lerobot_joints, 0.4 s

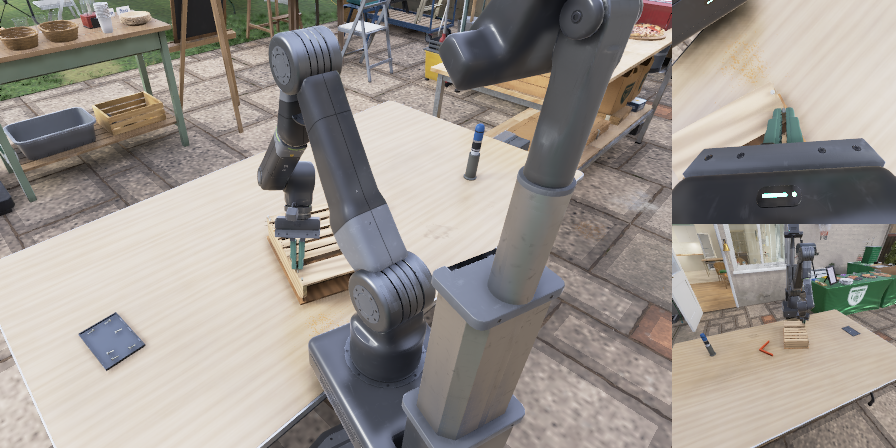R joints -8 44 100 19 59 -158, 400 52 861, -38 23 -90, 46 89 3, 6. Torso joints 473. Base. Camera -409 348 1645, 71 -36 -61, -45 -89 0
{"j1.pos": -8.5, "j2.pos": 44.4, "j3.pos": 99.6, "j4.pos": 19.2, "j5.pos": 58.6, "j6.pos": -158.2, "grip.pos": 5, "t1.pos": 472.8, "forward.pos": 0.0, "left.pos": 0.0, "turn_left.pos": 0.0}

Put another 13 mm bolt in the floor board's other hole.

{"j1.pos": -8.6, "j2.pos": 44.1, "j3.pos": 99.4, "j4.pos": 19.1, "j5.pos": 59.0, "j6.pos": -158.0, "grip.pos": 0, "t1.pos": 472.8, "forward.pos": 0.0, "left.pos": 0.1, "turn_left.pos": 0.0}
